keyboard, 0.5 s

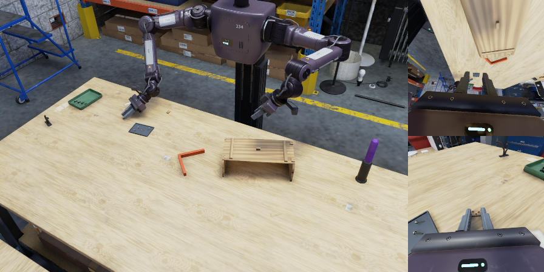R -487 1172 1550, -76 50 -42, -49 0 87, 21. L 185 925 1202, -58 76 27, -43 -1 -90, 30. Base. Camera 1189, -3 65 76, 100 4 0

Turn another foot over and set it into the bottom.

R> r6 w1 e1 l1 x21
